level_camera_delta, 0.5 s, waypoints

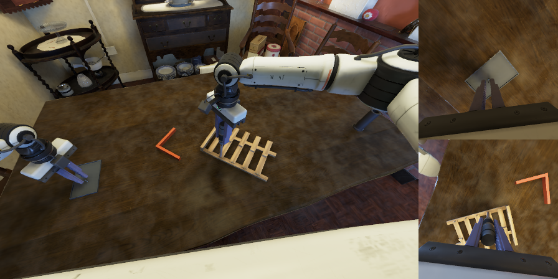R 49 457 359, 1 100 0, -60 1 80, 29. L -492 569 250, 0 100 0, 26 0 96, 13. Base. Head -7 53. Camera 608, 0 79 61, 100 0 0

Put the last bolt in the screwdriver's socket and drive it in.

R501507500500500500471 L512508496500518500497 B500500500
